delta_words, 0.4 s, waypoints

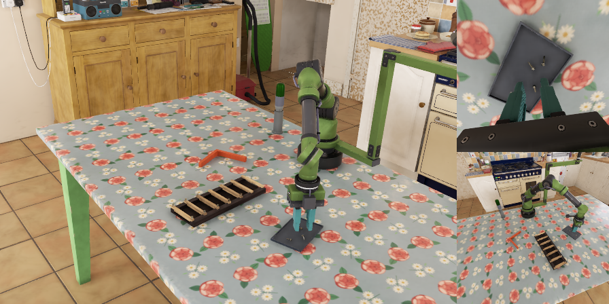R 227 777 1142, 0 100 -2, 100 1 10, 27. Camera 814, 1 43 90, 100 -2 0

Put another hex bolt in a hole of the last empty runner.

R right 1 down 10 near 2 tipnear 1
